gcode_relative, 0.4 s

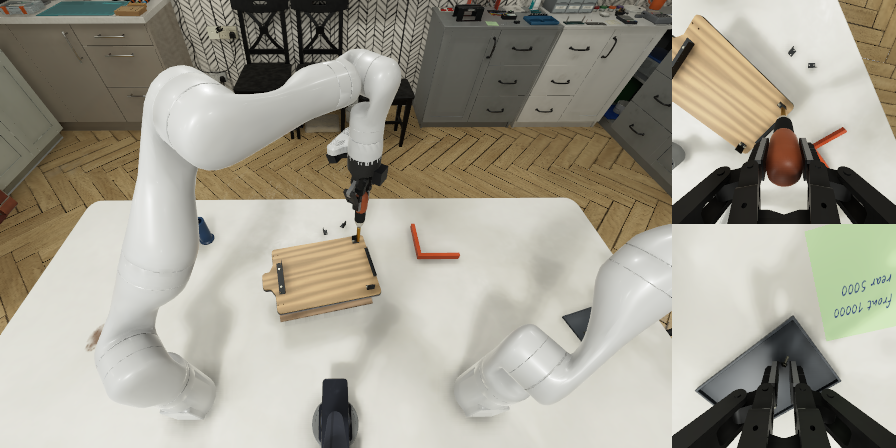R 236 -744 788, 0 0 -100, -37 -93 0, 12. L 454 -69 1025, 0 -1 -100, 83 -56 1, 34. Camera -84 -1 1581, 63 -1 -77, -1 -100 0

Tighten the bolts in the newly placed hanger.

T1 G91 G1 X1.5 Y-1.2 Z2.2 A0.0 B0.0 C-17.6 S12.1
T2 G91 G1 X-0.1 Y0.2 Z2.5 A0.1 B0.4 C3.6 S0.3
